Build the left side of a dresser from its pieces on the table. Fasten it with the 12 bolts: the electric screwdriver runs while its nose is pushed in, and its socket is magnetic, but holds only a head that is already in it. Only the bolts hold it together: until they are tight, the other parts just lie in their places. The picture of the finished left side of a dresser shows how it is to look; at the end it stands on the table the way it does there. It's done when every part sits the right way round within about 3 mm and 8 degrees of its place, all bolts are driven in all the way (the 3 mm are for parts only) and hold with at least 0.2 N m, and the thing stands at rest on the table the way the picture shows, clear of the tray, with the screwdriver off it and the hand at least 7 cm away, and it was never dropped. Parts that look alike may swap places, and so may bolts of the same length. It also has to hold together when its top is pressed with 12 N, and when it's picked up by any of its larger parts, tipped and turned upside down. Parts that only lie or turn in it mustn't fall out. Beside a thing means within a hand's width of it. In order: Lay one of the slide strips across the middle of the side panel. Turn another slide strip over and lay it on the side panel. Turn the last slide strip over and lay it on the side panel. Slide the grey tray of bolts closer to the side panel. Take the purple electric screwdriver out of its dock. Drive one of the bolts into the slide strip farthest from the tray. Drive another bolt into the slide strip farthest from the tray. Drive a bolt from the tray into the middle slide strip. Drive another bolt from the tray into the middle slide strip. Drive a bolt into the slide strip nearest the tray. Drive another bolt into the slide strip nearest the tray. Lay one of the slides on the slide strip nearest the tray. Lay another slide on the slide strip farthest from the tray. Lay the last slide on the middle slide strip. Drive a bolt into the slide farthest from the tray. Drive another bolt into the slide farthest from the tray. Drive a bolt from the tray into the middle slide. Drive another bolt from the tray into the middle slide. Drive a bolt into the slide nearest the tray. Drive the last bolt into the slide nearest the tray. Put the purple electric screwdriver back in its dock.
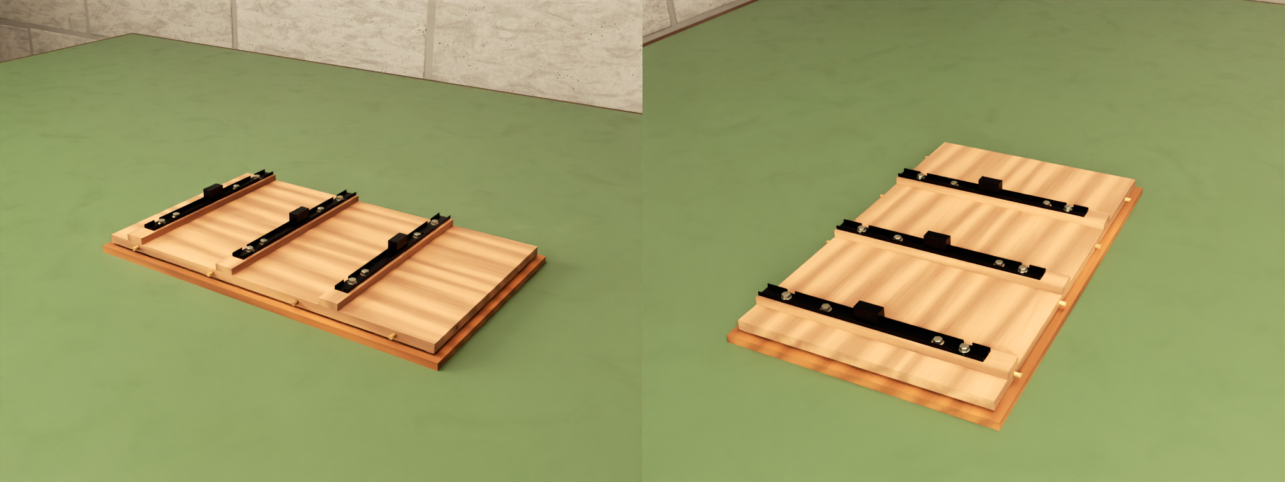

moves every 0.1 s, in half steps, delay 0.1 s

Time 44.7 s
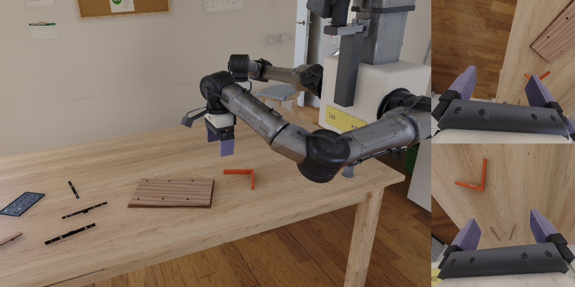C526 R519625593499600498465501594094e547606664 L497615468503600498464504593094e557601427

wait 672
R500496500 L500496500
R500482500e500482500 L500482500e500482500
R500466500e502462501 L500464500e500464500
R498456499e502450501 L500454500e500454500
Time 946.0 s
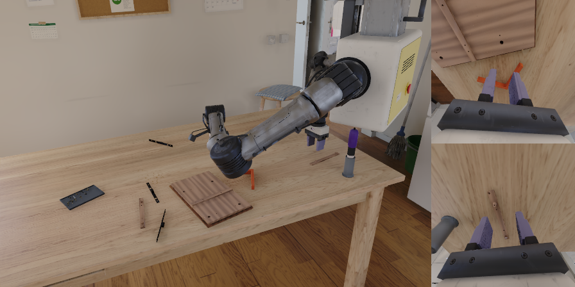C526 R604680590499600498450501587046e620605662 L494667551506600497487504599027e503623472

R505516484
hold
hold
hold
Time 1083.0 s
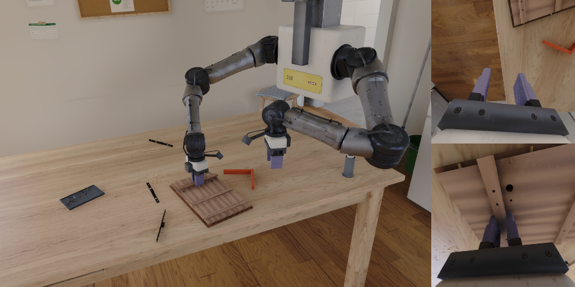C526 R468691545500600501552501415015e472603616 L542648499502600497492503600046e612614463

hold
hold
R501500498501500498500
hold
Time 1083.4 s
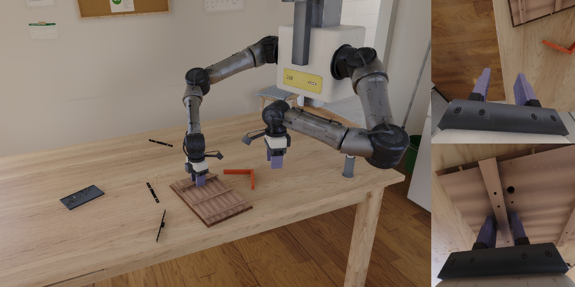C526 R469691545501600502552501415025e472604616 L542648499503600497492503600046e612614463

R501498498
R501496498
R500492500500498500500
R500492500
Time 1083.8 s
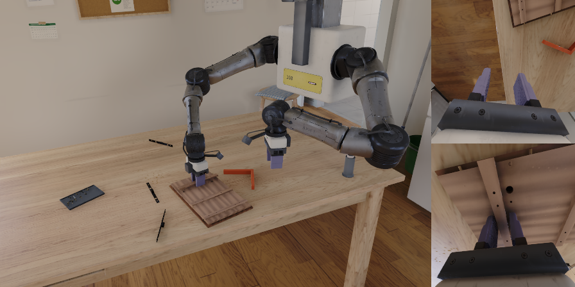C526 R469691545501600502553501415025e472603616 L542648499502600497492503600046e612614463

R500494500
R500496500
R500496500
hold
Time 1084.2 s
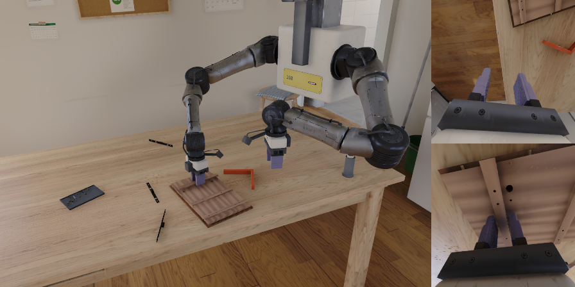C526 R469689545501600502553501415025e471602616 L542648499502600497492503600046e612614463

hold
R502500501500500500475
hold
hold
hold
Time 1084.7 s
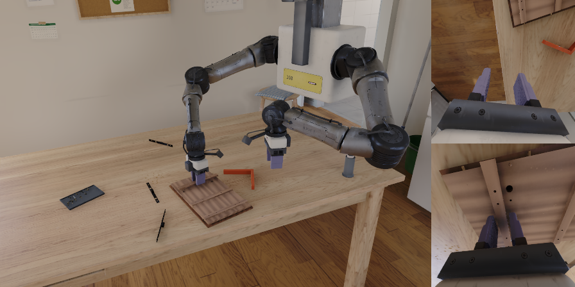C526 R469689545501600502553501415025e471602616 L542649499503600497492503600046e612614463

hold
hold
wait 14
R498500499
R498498499
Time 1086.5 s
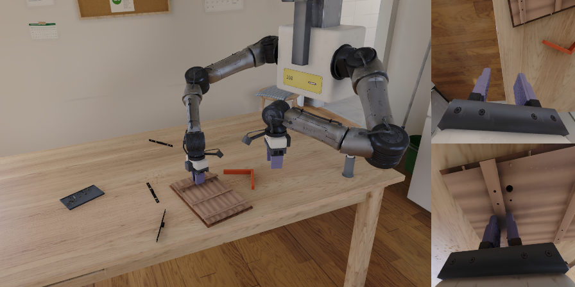C526 R469689545501600502553501415015e471602616 L542649499502600497492503600046e612614463

R498494499
R498488499
R499484494e496484495
R503482490 Le498494496
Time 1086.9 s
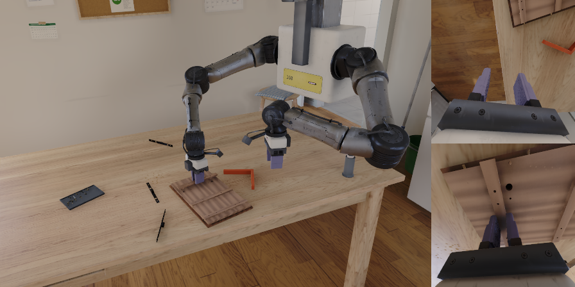C526 R469687545501600502553501415015e471601616 L542649499503600497492503600046e612614463

R504482485
R506486482
R508490483
R504494488500502500500
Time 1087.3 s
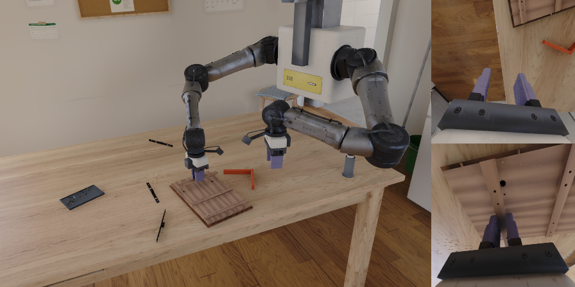C526 R470684541501600502553501415015e471599613 L542648499502600497492503600046e612613462

R501496493
hold
hold
hold
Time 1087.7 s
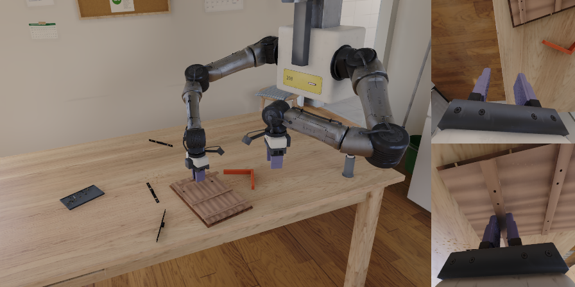C526 R470684540501600502552501415015e472599613 L542649499502600497492503600046e612613462

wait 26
R502502501
R502506501
R502510501
R503510500
R503512500
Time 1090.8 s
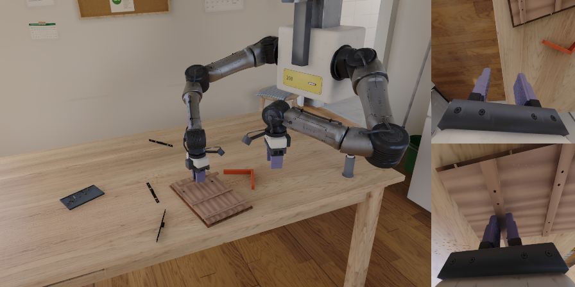C526 R470685540501600502552501415015e472600612 L542649499503600497492503600046e612613462

R503512500
R500512500
R498510499
R500510500
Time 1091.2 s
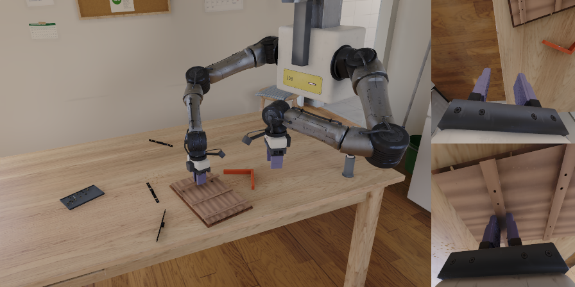C526 R471688540501600502552501415015e473602612 L542649499503600497492503600046e612613462

R500510500
R499508502
R499506502
R499506502
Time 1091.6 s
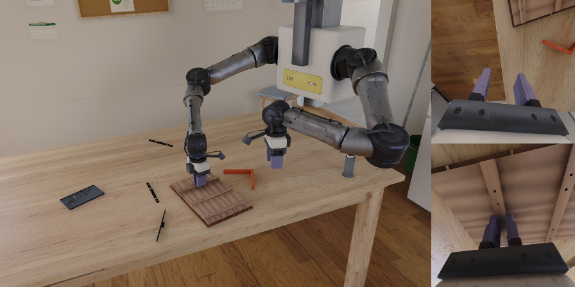C526 R471689540501600502552501415015e473603612 L542649499503600497492503600046e612613462

hold
R500500500500500500500
hold
hold
hold
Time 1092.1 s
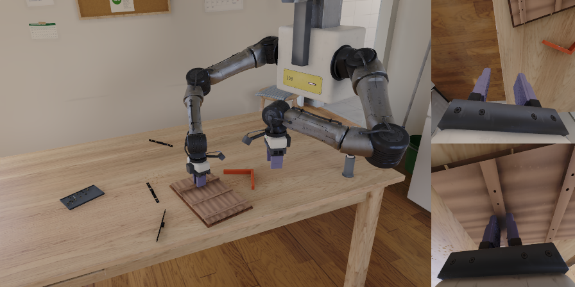C526 R470689540500600501552501415015e473603612 L542649499502600497492503600046e612613462

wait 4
R500500503501500498500
hold
R499502502
R500502500500498500500
R503502500
